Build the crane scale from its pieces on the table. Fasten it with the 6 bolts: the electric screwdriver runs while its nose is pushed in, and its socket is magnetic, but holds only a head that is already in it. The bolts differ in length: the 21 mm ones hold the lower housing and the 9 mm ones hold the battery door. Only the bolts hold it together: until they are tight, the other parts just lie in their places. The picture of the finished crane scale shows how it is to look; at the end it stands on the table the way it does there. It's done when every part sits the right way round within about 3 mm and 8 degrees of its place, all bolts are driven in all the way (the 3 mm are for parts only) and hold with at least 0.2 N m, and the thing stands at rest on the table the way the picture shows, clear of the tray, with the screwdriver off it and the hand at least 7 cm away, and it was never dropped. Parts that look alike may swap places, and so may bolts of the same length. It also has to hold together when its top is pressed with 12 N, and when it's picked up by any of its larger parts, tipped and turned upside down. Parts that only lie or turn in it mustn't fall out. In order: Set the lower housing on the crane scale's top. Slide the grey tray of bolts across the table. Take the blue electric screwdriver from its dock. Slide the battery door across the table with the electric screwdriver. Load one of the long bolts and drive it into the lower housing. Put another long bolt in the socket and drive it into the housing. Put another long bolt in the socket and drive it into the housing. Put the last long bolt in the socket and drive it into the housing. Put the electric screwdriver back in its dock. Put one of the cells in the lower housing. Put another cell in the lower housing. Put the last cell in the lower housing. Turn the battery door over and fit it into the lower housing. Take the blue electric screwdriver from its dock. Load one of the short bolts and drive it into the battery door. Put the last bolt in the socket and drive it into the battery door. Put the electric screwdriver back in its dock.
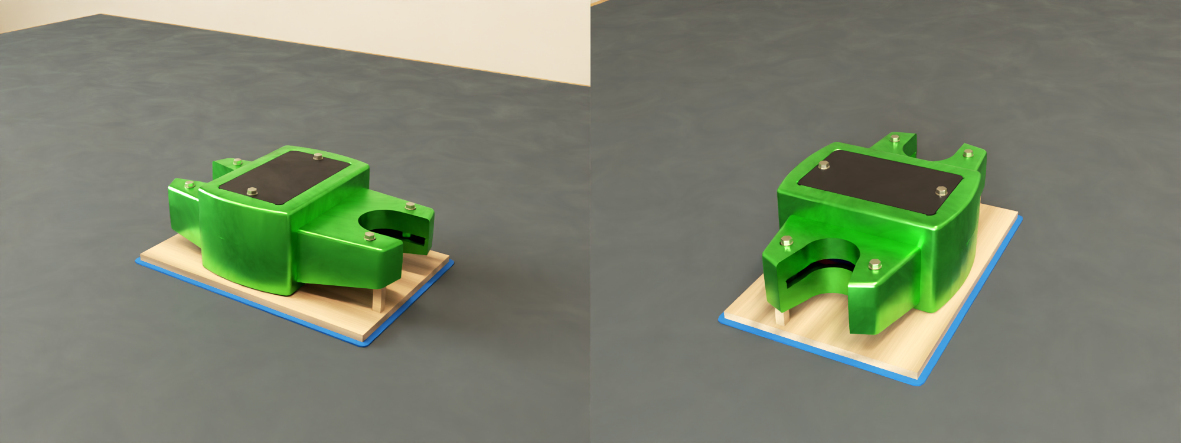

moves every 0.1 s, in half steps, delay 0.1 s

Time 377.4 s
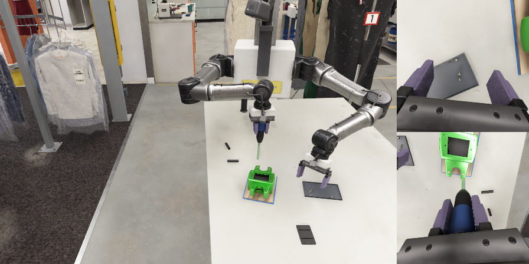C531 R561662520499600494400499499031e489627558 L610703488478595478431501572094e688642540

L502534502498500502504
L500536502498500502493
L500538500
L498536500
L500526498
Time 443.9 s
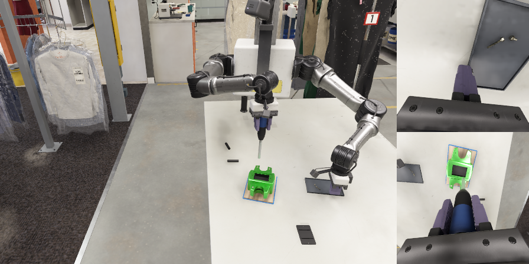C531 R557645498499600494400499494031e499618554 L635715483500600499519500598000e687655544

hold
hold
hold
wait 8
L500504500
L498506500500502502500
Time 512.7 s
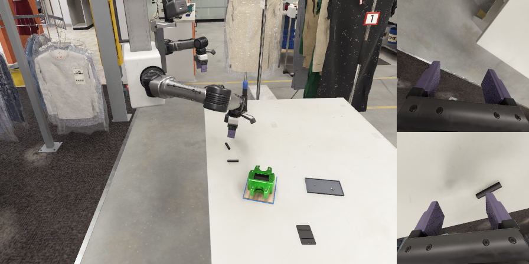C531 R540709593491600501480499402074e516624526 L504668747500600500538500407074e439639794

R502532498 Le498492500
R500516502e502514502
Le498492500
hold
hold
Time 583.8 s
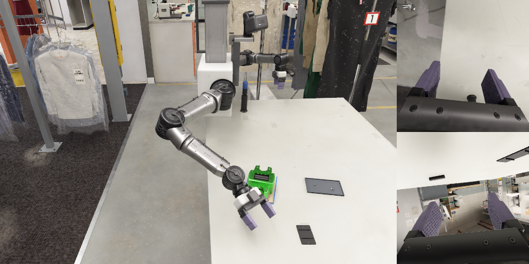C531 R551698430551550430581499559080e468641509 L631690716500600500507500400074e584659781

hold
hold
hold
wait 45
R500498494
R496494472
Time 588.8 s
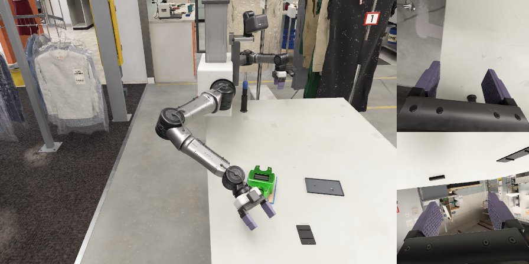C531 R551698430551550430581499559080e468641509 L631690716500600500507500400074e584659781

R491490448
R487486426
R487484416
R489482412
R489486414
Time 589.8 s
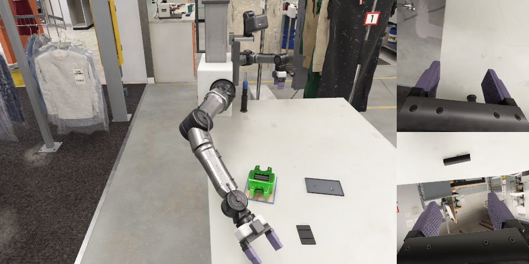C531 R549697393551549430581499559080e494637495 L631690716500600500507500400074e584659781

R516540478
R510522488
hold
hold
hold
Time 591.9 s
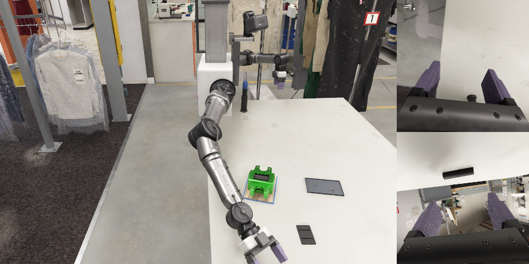C531 R552704389551549429581499558080e502645492 L631690716500600500507500400074e584659781

R514540480502500500496
R514540480
R510534484
R508528488498500500507
R504520492
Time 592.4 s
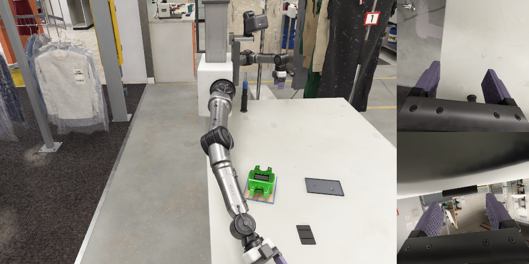C531 R555713385551550430581499558072e515653490 L632690716500600500507500400074e584659781

hold
hold
R498500500
hold
hold
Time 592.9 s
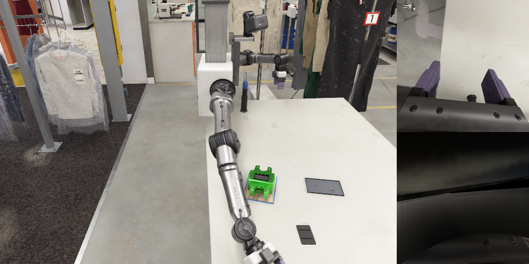C531 R555715384551549430581499558072e521655489 L631690716500600500507500400074e584659781

hold
hold
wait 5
R500500500500500500493
hold
hold
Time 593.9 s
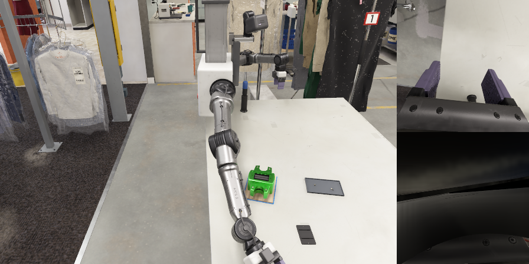C531 R555715384551549430581499558072e521655489 L631690716500600500507500400074e584659781

R500500500500500500493
hold
R500500500500500500493
hold
R500500500500500500493
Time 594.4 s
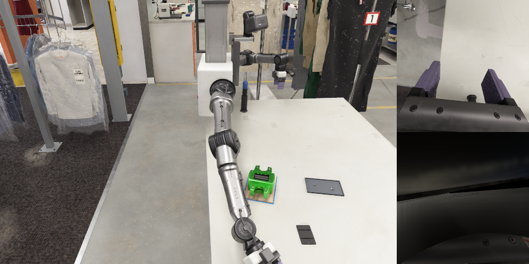C531 R555715384551549430581499558056e521655489 L631690716500600500507500400074e584659781

hold
hold
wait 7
R498498504502500500500
R498488514
R496474524
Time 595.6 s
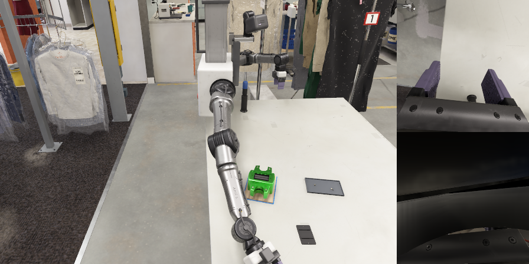C531 R555715385551550430581499558055e520655489 L632690716500600500507500400074e584659781

R496464538
R493460554
R493468572
R493484588
R491496596
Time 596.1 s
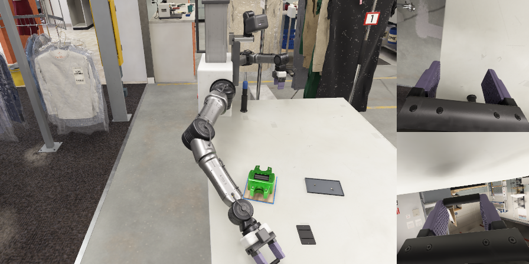C531 R553707398551550429582499558055e496646494 L632690716500600500507500400074e584659781

R489502598500500500500e405524547
R489504598 Le500500500
R491504598
R491504598
R491506598e439524549
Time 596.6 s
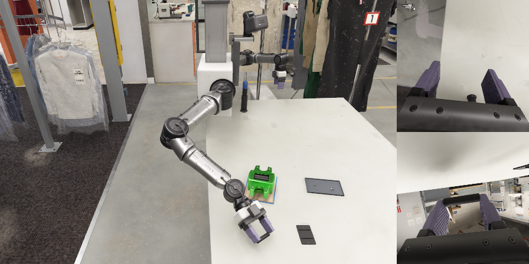C531 R551706424550549429582500558055e472651506 L631690716500600500507500400074e584659781

R491510592
R493520580
R495528558
R498532532
R500532516
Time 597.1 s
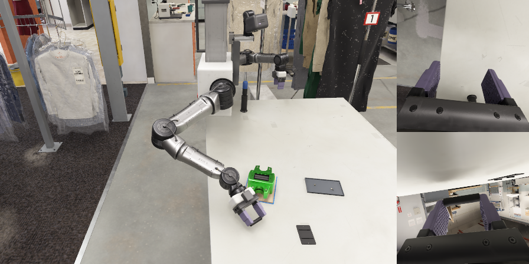C531 R549710443551549429582499558055e460658517 L631690716500600500507500400074e583658781

R500532510
R498526508
hold
hold
hold
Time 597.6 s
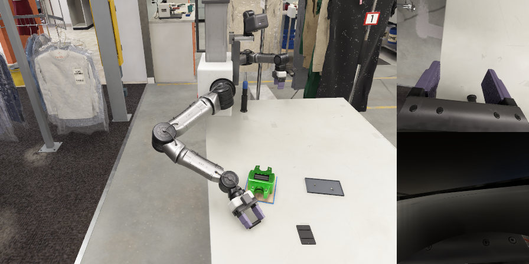C531 R549715445551549429582499558055e459663519 L632690716500600500507500400074e584658781

hold
R500502500500500500514
R500502500500500500513
hold
hold
hold
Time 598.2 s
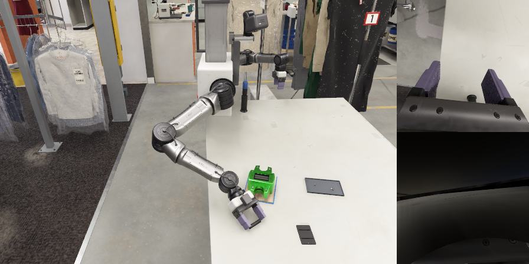C531 R549716445551549429582499558069e459663519 L631690716500600500507500400074e584658781

hold
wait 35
R498496502500500500506e496502504
R492476508502502498500
R486456512504506496500
R480448498512522488500
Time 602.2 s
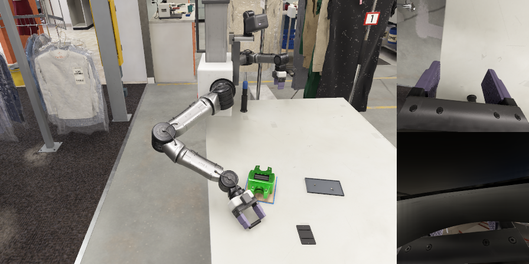C531 R548714446551550429582498557069e458662519 L632690716500600500507500400074e584659781

R478452480522540478500e496492502
R480462470528550472500
R484470468528552470500
R484472466528552470500
R482474464530552470500e520514482
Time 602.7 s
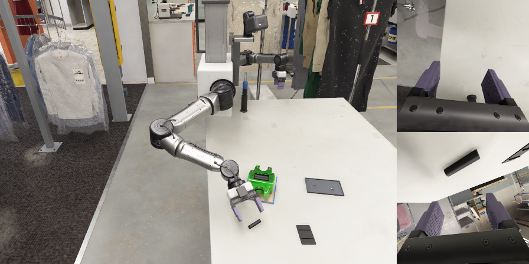C531 R543702441535555425593473524074e458659519 L631690716500600500507500400074e584659781

R480472464530552470500
R482474468528554472500
R486480474526554472500e528514476
R492486480526554474500
R496492488524556474500e534516474
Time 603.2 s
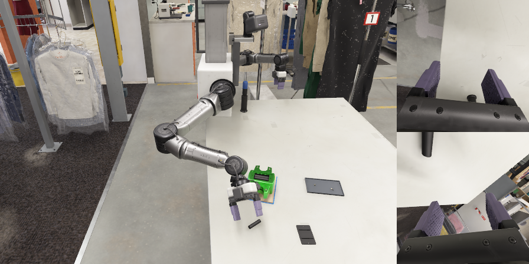C531 R538696432516568429581450470074e464662514 L631690716500600500507500400074e584659781

R498496494524558476500
R500500498524558476500
R502502500522556476500e536512476
R502502500522558478500
R502502502524558478500
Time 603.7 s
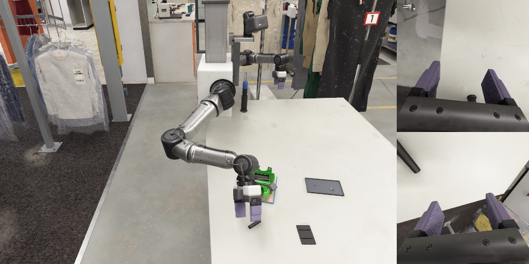C531 R537695430499581442541447426074e473665507 L632690716500600500507500400074e584659781

R504502502524558478500e536508478
R506504504524558478500
R514510512524558482500
R520516520526560488500
R526518526526560490500e544502480
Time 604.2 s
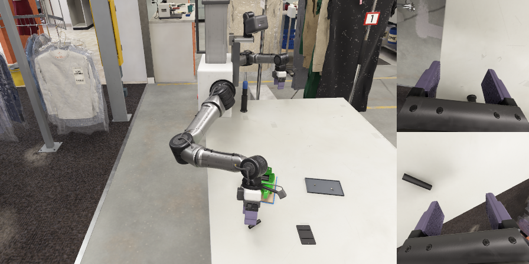C531 R538696432491593464485463408074e482666502 L631690716500600500507500400074e584660781

R528518526526560492500
R528520528528558492500e534484482
R528524528528560492500e526472482
R528528526526558490500
R528534522524554492500
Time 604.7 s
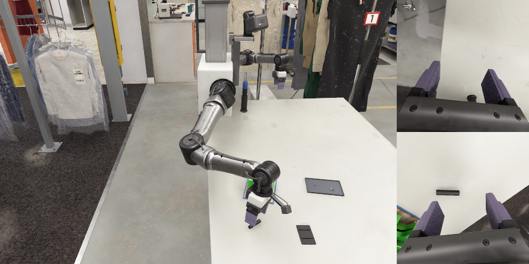C531 R545702439487599495436487424074e492663497 L632690716500600500507500400074e584659781

R518542516516534494500
R508544508506514498500
R498532502
hold
hold
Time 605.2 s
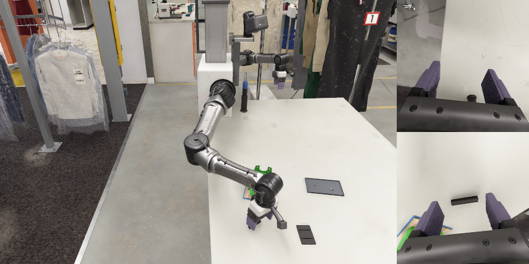C531 R548712443491599510418498443074e495663496 L632690716500600500507500400074e584659781

hold
hold
hold
R500500500
hold
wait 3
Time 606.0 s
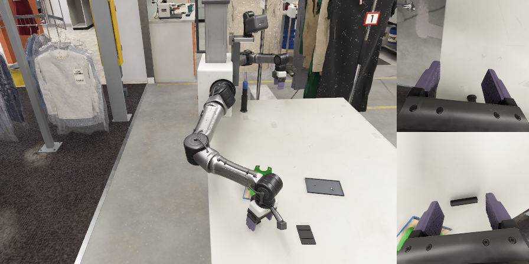C531 R548712443491599509418498443074e495664496 L631690716500600500507500400074e584659781

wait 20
R500502500500500498496
R498510504490500492500
R494522510480500486500
R492530510482500488506
R496530506492500492500
R502518500
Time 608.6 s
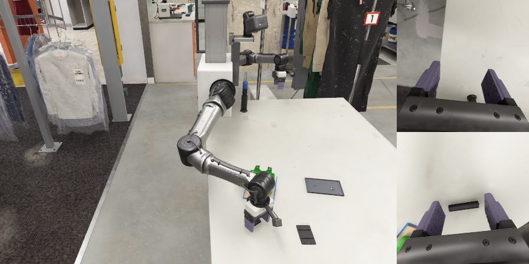C531 R547717444499600499418498443070e488667499 L631690716500600500507500400074e584659781

hold
R500500498
hold
hold
hold
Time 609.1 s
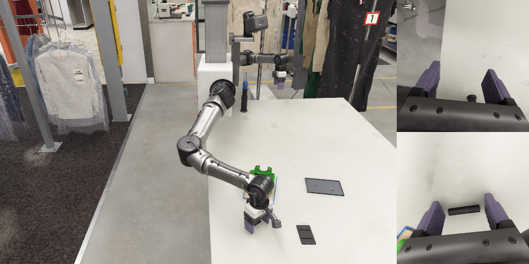C531 R547718444500600499418499443070e488668500 L631690716500600500507500400074e584659781

hold
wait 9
R500500500500500500495
hold
R500500500500500500495
hold
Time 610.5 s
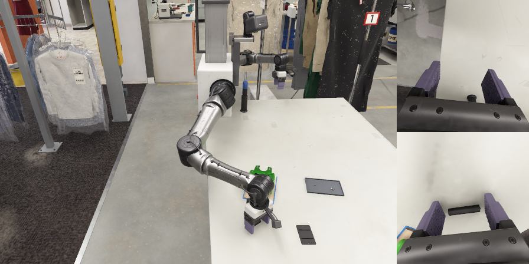C531 R547718444500600499418499443070e488668499 L631690716500600500507500400074e584659781

R500500500500500500495
hold
R500500500500500500495
hold
R500500500500500500495
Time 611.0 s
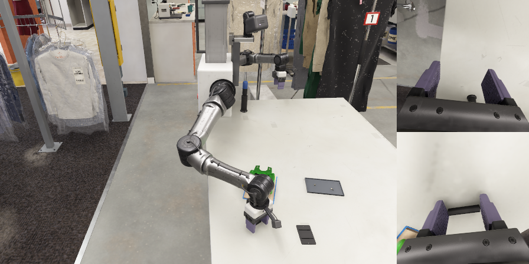C531 R547718444500600499418499443056e488668499 L631690716500600500507500400074e584659781

hold
R500500500500500500495
R500502500500500500504
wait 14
R500498502
R500476504
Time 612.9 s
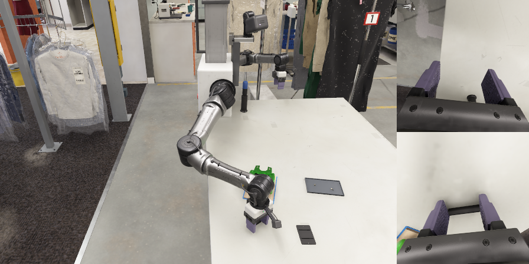C531 R548718444499600499418499443054e488668499 L631690716500600500507500400074e584659781

R502450510500498500500
R508436522500482500500
R514434536500464500500
R517444548500448502500e490496504
R519456556500438502500
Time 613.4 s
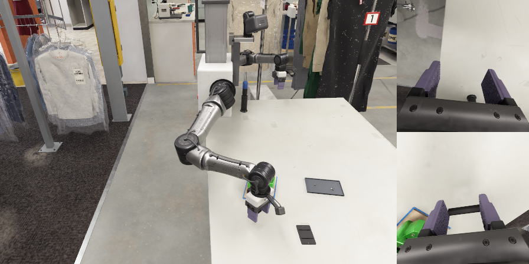C531 R549706449500600498426499433054e486665500 L631690716500600500507500400074e584659781

R519464558502434500500
R517466558502434500500e486474502
R517468556500434500500e486466502
R517470558500434500500e488466502
R517476558502436500500
